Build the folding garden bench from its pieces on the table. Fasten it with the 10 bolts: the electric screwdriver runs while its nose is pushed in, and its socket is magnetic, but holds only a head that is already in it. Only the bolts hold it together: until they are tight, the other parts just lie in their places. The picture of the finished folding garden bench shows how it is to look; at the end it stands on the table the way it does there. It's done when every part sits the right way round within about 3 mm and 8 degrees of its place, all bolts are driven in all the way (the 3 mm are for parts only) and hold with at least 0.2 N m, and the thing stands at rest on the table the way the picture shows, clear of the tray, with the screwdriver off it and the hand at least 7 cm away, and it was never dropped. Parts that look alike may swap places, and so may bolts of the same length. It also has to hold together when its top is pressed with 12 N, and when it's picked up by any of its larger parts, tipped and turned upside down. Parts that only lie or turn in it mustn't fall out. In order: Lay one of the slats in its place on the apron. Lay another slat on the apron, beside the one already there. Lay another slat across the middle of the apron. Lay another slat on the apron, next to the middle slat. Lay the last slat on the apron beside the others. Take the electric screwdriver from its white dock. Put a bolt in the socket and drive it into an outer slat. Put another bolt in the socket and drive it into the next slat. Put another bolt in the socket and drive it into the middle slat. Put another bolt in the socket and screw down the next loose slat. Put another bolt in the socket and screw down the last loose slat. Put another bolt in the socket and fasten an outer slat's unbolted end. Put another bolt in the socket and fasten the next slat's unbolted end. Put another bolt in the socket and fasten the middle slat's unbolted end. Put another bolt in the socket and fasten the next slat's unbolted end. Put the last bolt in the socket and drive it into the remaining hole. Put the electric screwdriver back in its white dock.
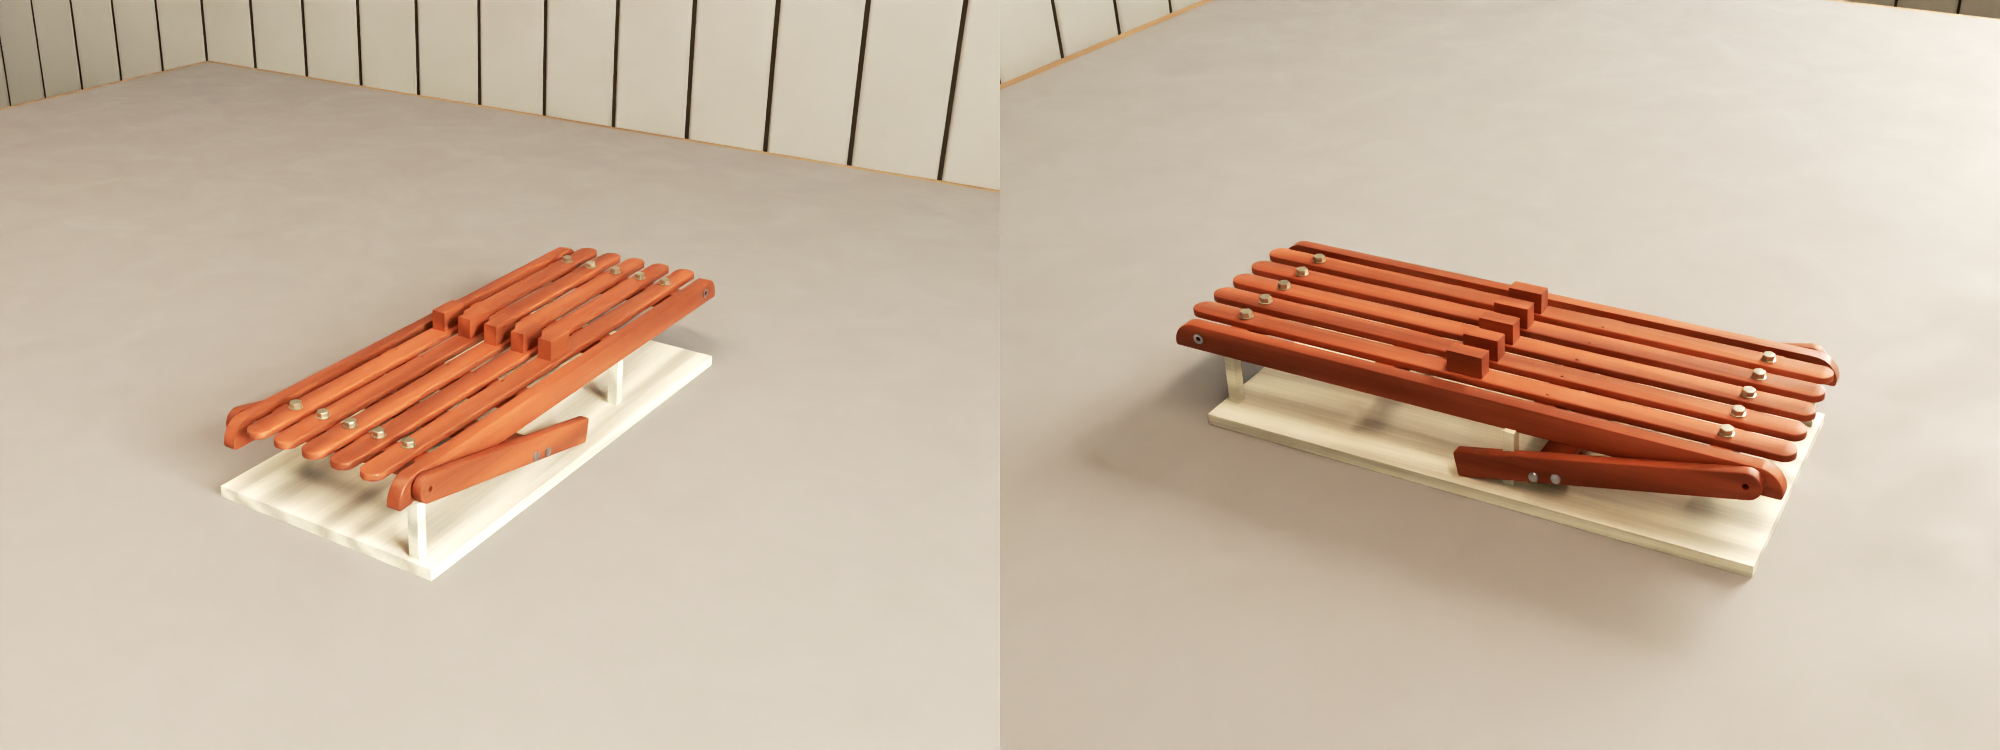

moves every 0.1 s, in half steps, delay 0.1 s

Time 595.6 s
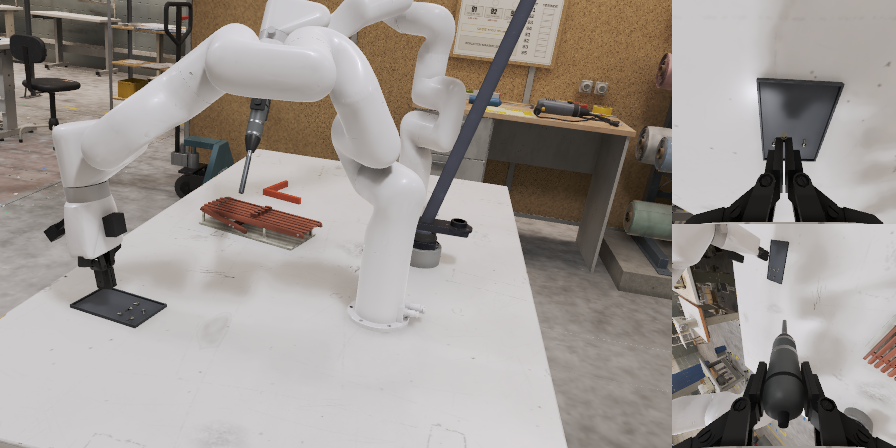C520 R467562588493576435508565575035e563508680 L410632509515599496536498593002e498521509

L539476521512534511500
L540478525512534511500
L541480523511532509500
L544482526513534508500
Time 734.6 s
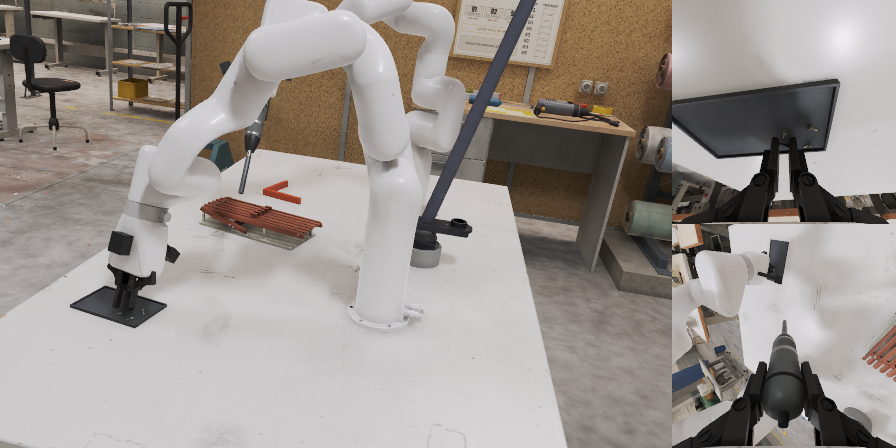C520 R466562588493576436508565576035e562508680 L419642504484595472587500451010e504516523

L502508500
L500504500
L500504500
hold
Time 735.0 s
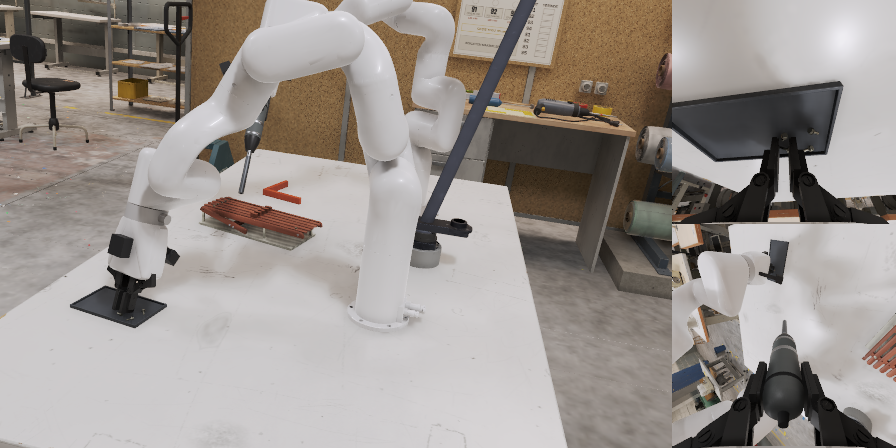C520 R466562588493576436508565576035e562508680 L419643504484595472587500451010e503516523

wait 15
L500502500
hold
hold
L500504500500502500495
L500504500500502500495
L500504500500500500495
hold
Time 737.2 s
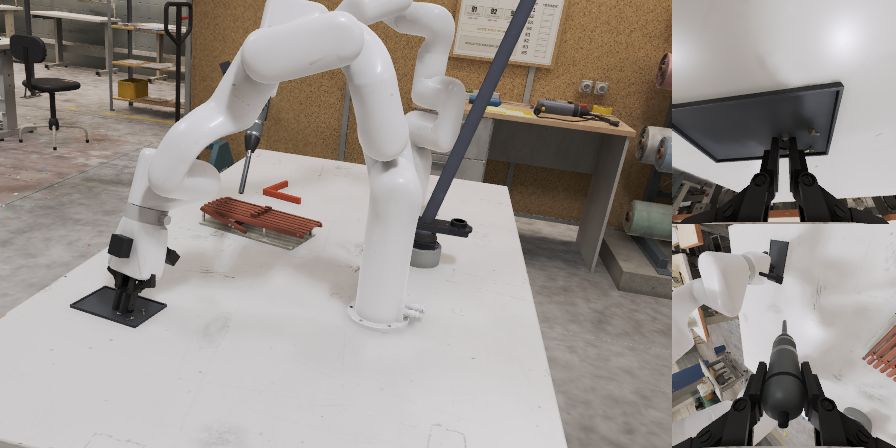C520 R466562588493576436508565576035e562508680 L419643504484595472587500450007e503516523

L500504500500500500494
hold
hold
hold
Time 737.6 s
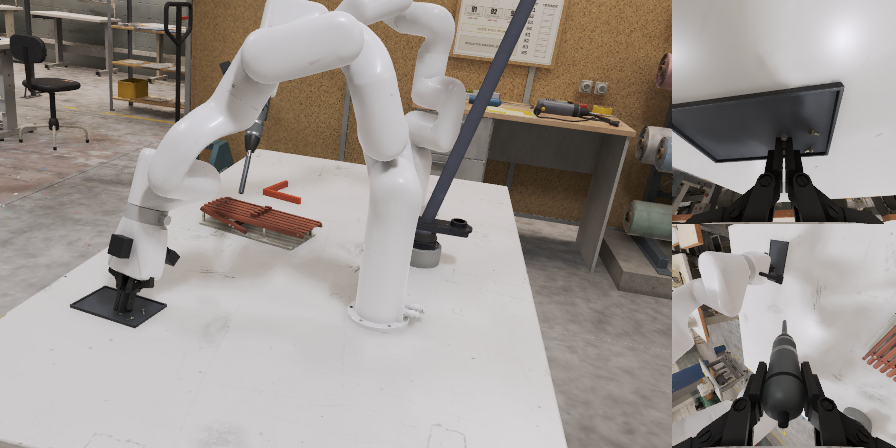C520 R466562588493576436508565576035e562508680 L419644504484595472587500450002e503517523

hold
L500502500
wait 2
L500500500
L500498500
L500494500
L500488500
